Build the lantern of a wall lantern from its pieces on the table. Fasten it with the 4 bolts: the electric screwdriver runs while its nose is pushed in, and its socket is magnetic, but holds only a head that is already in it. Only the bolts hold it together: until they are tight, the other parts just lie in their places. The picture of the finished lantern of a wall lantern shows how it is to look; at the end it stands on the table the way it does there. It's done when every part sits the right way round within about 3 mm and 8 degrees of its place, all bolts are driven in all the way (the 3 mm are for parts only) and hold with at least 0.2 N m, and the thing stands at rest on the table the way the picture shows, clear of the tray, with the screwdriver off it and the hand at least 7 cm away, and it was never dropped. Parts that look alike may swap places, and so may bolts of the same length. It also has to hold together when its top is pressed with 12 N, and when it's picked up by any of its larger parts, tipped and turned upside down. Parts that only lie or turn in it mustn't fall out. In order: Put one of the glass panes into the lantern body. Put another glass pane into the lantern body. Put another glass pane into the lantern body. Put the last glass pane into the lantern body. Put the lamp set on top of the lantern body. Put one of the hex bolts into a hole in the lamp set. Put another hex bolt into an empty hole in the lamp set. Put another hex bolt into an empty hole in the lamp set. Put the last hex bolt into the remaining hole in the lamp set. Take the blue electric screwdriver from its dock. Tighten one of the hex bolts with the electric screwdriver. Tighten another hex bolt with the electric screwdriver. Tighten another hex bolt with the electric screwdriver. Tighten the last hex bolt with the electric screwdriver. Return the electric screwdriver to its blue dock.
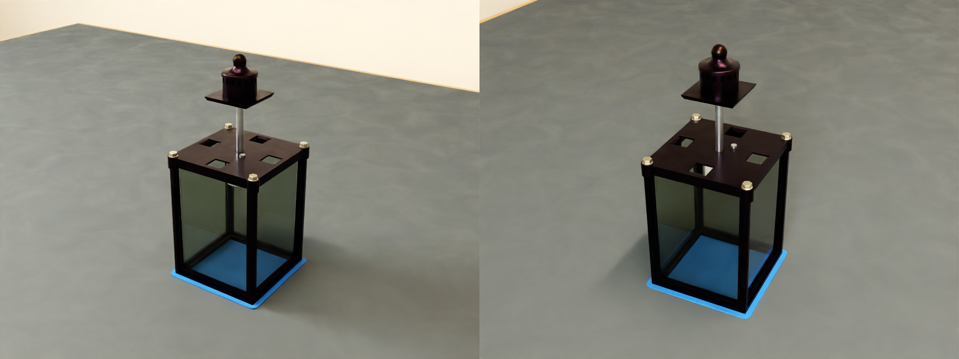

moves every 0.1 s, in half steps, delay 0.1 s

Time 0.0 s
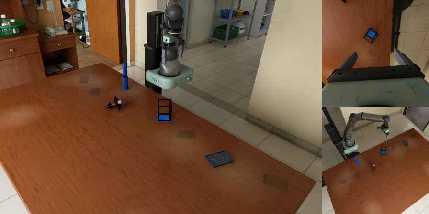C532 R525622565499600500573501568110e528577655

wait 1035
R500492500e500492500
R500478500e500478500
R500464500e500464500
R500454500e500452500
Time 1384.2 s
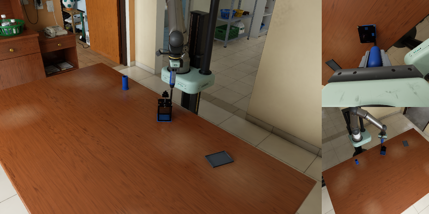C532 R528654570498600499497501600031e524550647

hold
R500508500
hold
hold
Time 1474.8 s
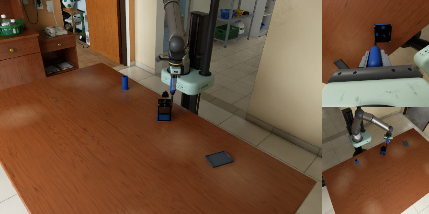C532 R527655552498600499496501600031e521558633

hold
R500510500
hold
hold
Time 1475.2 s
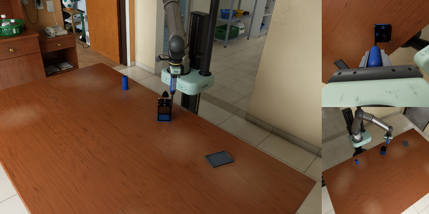C532 R527655552498600499497501600031e521558633

hold
hold
hold
hold
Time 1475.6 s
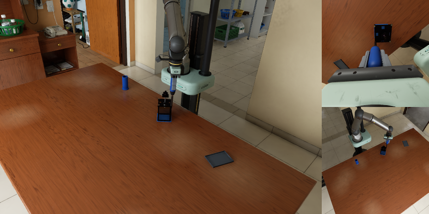C532 R527655552498600499497501600031e521558633

hold
hold
hold
hold
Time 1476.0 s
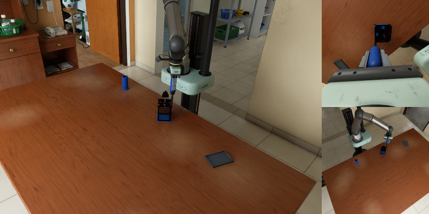C532 R527655552498600499497501600031e521558633

hold
hold
hold
Re506502499
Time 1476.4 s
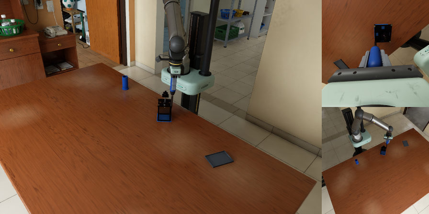C532 R527655552498600499497501600031e521558633

hold
hold
hold
hold
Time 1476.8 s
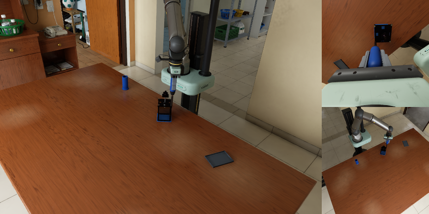C532 R527655552498600499497501600031e522558633

hold
hold
hold
hold
R500508500
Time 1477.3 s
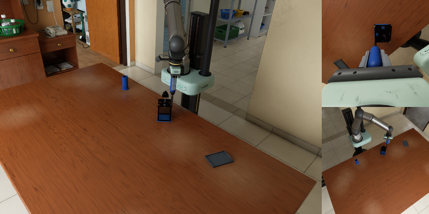C532 R527655552498600499497501600031e522558633

R500504500
R500500500
hold
R500504500
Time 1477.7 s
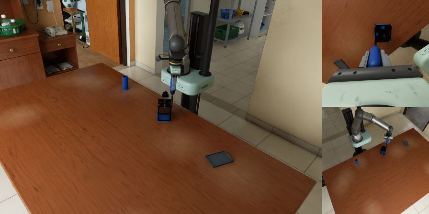C532 R527655552498600499497501600031e523558633

hold
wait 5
R500506500
R500508500
hold
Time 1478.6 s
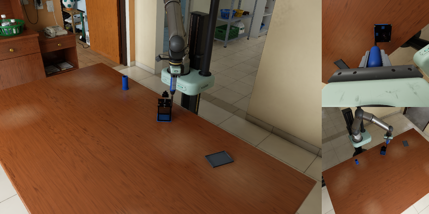C532 R527655552498600499497501600031e522558633

R500508500
hold
R500508500
R500510500
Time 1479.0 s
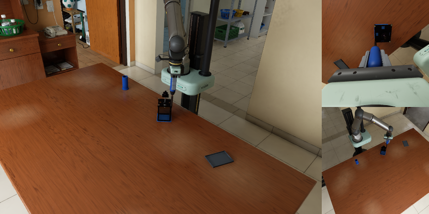C532 R527655552498600499497501600031e522558633

hold
hold
hold
hold
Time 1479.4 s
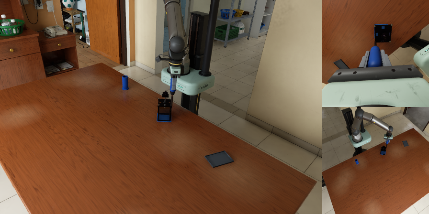C532 R527655552498600499497501600031e522558633

hold
R500510500
hold
hold
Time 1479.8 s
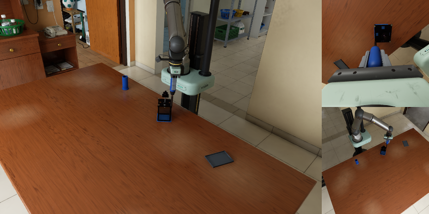C532 R527655552498600499497501600031e522558632

hold
hold
hold
hold
